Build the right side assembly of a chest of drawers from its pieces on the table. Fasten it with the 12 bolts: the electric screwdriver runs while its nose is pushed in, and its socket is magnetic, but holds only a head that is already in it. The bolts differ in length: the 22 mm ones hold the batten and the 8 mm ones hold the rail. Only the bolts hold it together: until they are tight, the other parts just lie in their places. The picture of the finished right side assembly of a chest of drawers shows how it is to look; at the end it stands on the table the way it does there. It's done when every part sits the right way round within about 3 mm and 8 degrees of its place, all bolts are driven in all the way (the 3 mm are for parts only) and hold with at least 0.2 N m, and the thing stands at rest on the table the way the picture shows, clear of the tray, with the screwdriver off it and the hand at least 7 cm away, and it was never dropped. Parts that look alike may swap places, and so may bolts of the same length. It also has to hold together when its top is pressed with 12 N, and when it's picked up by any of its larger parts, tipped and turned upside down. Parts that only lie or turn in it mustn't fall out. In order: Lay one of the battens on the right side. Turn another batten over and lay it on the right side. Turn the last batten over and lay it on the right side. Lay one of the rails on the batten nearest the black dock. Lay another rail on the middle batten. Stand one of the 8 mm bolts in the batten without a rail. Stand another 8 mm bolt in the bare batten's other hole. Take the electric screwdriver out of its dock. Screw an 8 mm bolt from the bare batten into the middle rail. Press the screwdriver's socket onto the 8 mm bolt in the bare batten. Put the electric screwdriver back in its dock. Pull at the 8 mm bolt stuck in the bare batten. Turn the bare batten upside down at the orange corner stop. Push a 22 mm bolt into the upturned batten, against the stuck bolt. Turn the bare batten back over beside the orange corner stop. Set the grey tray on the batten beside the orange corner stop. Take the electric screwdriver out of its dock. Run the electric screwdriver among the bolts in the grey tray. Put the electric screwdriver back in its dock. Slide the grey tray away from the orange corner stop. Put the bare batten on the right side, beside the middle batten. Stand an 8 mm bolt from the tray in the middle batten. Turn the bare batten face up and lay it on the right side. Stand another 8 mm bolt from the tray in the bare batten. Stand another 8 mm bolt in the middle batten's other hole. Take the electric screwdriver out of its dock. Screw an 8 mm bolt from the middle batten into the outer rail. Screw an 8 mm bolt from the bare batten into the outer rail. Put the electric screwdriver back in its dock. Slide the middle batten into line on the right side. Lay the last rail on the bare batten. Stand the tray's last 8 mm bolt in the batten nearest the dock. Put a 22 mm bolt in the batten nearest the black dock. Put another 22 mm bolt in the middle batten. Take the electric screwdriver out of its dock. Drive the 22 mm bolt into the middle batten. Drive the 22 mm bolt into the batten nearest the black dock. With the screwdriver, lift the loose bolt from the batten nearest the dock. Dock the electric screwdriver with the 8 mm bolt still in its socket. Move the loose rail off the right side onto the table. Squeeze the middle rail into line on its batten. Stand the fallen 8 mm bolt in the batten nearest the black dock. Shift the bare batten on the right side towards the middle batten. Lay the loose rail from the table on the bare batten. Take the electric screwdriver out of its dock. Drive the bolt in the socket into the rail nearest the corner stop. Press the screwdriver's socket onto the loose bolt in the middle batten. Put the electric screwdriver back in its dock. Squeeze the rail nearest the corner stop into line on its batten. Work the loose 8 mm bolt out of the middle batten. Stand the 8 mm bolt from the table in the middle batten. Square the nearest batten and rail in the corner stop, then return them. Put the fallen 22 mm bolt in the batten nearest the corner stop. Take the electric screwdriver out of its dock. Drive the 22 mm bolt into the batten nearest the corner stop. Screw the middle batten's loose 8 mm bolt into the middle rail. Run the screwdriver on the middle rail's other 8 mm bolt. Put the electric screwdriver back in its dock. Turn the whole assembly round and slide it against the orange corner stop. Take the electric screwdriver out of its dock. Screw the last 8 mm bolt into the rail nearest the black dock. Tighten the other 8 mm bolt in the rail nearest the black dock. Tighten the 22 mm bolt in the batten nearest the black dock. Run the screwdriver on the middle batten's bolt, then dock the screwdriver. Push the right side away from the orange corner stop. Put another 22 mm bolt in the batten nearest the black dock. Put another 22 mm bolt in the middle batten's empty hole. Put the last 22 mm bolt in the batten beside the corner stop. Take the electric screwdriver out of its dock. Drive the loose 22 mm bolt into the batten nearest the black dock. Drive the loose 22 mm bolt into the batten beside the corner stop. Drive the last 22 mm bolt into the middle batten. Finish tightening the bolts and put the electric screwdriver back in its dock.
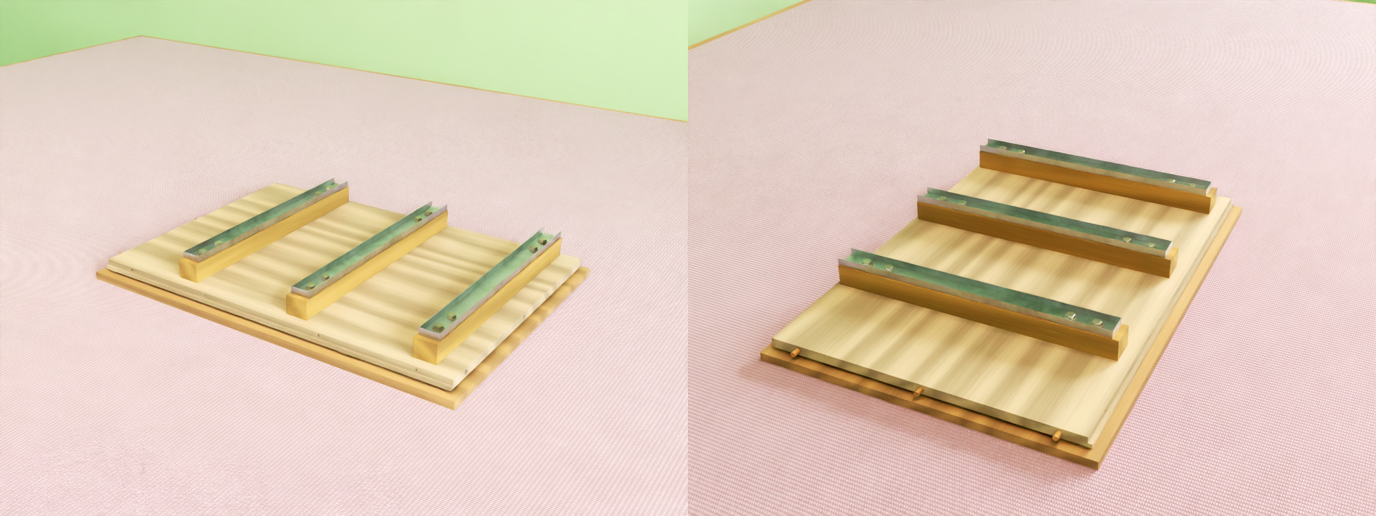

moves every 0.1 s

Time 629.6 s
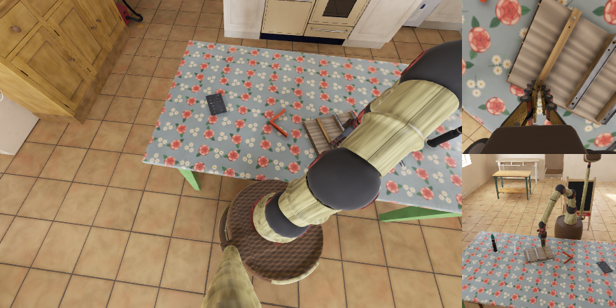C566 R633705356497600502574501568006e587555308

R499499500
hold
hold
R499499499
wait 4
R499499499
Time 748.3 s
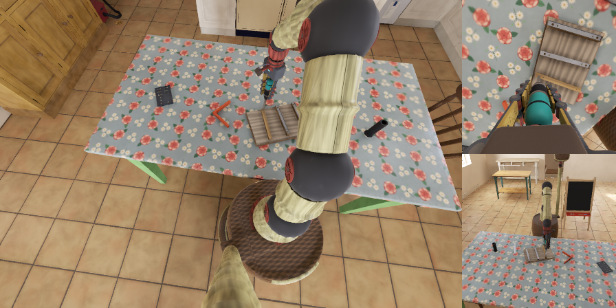C566 R546674410501600501552500415034e543547322

R498497498500497500500
R498497498500498500500
R499497498
hold
hold
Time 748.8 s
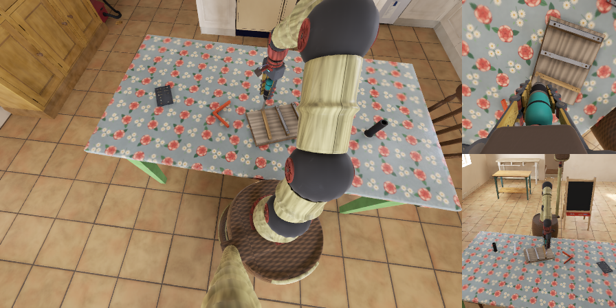C566 R545674409501600501554500416034e543547321

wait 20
R500498499
R500499499
R500500499
R500500499
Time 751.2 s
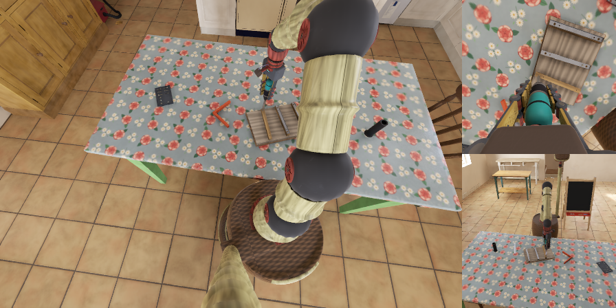C566 R545675409501600501554500416034e543547322

R500500499
hold
R499499498
R499499498
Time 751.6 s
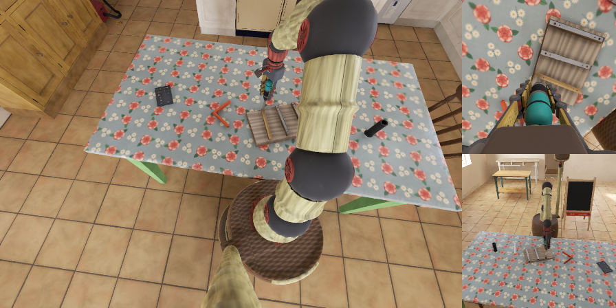C566 R545676409501600501554500416034e543547322

R500499498
R500499499
hold
hold
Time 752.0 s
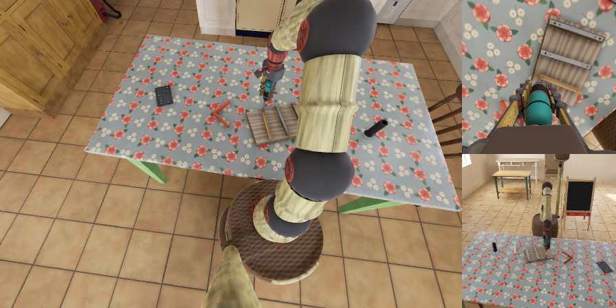C566 R545677409501600501554500416034e543548322

hold
hold
hold
hold
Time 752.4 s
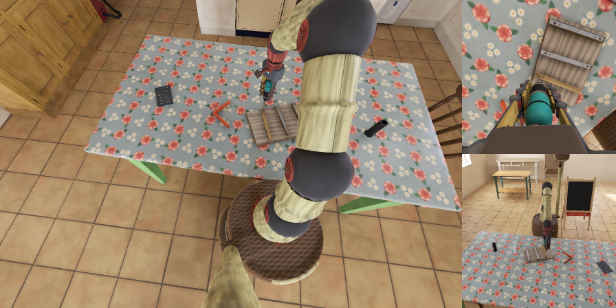C566 R545677409501600501554500416034e543548322

hold
hold
hold
hold
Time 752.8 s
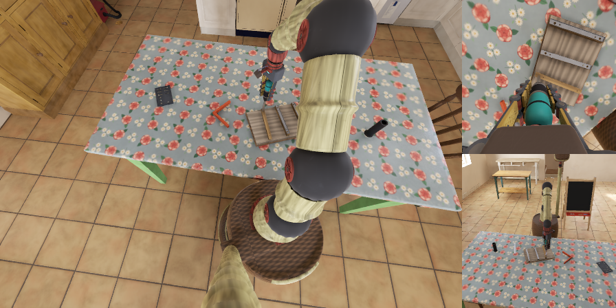C566 R545677409501600501554500416034e543548322

hold
hold
hold
hold
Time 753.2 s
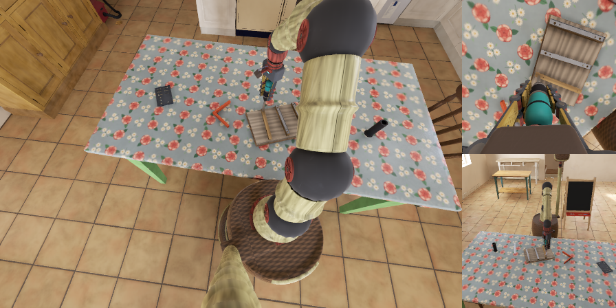C566 R545677409501600501554500416034e543548322

hold
hold
hold
hold
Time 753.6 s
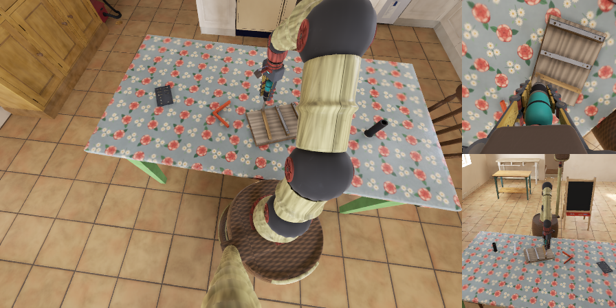C566 R545677409501600501554500416034e543548322

hold
hold
hold
hold
